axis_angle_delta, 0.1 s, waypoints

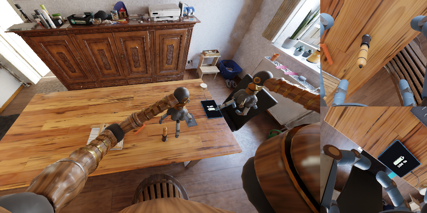R 517 -631 318, 0 0 -100, 100 -9 0, 22, tips 0 -21 163, 146 0 158, 0 21 163, -144 0 160. L 499 -180 279, 0 1 -100, -13 -99 -1, 183, tips 0 98 179, 104 0 179, 0 -104 179, -104 0 179. Base. Camera 110 -16 987, 61 -9 -79, -14 -99 0

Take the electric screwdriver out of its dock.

right position: 0.0 0.0 0.0; rotation: 0.14 -0.40 -0.90 0.5; gripper: 2.1; thumb: 0.0 0.0 0.0; index: -0.1 0.0 0.0; middle: 0.0 0.0 0.0; ring: -0.4 0.0 -0.3
left position: 0.0 0.2 -0.1; rotation: 0.00 0.01 -1.00 4.9; gripper: 17.4; thumb: 0.0 -0.3 0.0; index: -0.7 0.0 0.0; middle: 0.0 0.7 0.0; ring: 0.7 0.0 0.0
base: 0.0 0.0 0.0
